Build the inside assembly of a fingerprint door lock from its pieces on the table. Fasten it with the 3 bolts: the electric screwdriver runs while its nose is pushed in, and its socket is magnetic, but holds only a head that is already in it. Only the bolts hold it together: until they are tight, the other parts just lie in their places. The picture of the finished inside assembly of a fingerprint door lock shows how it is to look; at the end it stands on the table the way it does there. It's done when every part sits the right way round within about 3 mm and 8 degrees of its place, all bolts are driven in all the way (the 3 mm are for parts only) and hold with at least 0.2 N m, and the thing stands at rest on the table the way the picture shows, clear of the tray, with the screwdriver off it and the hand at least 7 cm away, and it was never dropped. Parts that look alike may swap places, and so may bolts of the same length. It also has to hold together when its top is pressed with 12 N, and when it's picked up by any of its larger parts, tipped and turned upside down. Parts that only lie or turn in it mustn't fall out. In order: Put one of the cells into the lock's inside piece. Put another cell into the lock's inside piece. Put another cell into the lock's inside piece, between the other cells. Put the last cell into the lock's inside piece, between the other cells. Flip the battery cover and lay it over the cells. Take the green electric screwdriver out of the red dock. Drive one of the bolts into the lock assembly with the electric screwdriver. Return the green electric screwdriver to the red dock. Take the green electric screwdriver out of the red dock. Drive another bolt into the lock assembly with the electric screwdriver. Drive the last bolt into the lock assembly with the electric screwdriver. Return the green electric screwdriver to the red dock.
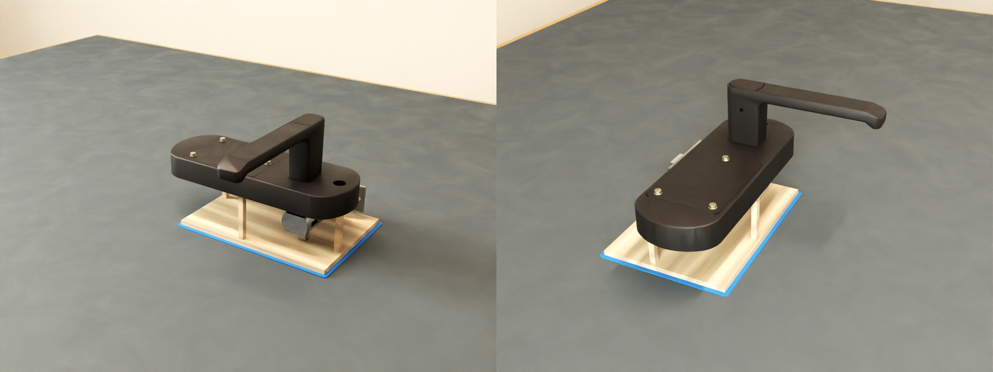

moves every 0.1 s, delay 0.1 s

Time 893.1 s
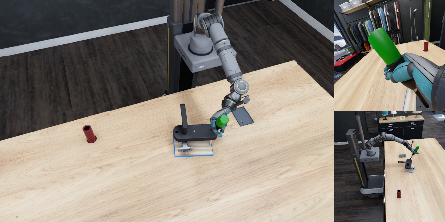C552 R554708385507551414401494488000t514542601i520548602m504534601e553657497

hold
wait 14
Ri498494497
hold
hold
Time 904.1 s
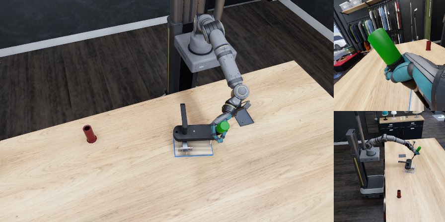C552 R554710379507551414401494488000t514542601i519548602m504534601e554664494

hold
hold
hold
hold
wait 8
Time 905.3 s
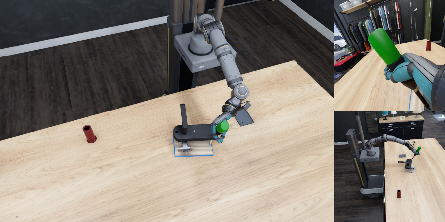C552 R554710379507551414401494488000t514542601i519548602m504534601e554664494

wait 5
Ri500494498
R500499501
R500499502
R500500503500500500500
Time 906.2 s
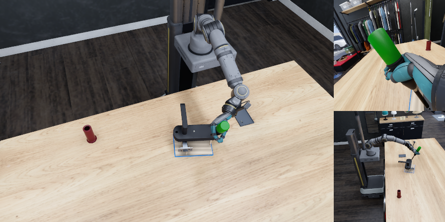C552 R554710379507551414401494489000t514542601i520548602m504534601e554664494

Ri499495498
R499500502
R499500502
hold
